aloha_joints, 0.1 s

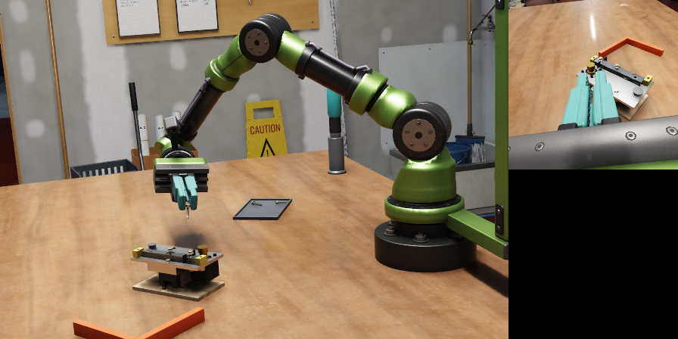R joints 34 53 -11 84 4 139 -29, 383 -113 120, 4 97 -24, 99 -2 10, 8. Camera 561 1185 455, -22 -95 -22, -97 24 -7
[0.585, 0.931, -0.190, 1.474, 0.062, 2.422, -0.510, 0.09]

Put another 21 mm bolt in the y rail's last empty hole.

[0.571, 0.975, -0.157, 1.446, 0.042, 2.485, -0.459, 0.00]
